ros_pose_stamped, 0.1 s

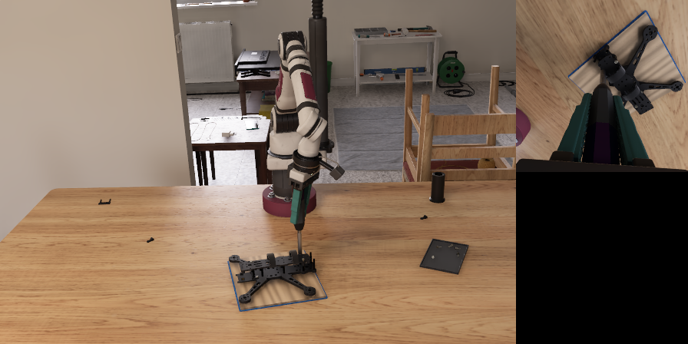R 384 42 158, -9 -16 -98, 86 -50 0, 28. Camera 1703 94 830, -92 -10 -38, -9 99 -6
pose: {position: {x: 0.3837, y: 0.0422, z: 0.1584}, orientation: {x: 0.863, y: 0.497, z: -0.081, w: 0.045}}
gripper: {position: 0.0279}

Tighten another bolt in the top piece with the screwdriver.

pose: {position: {x: 0.3837, y: 0.0421, z: 0.1562}, orientation: {x: 0.863, y: 0.496, z: -0.079, w: 0.045}}
gripper: {position: 0.0000}
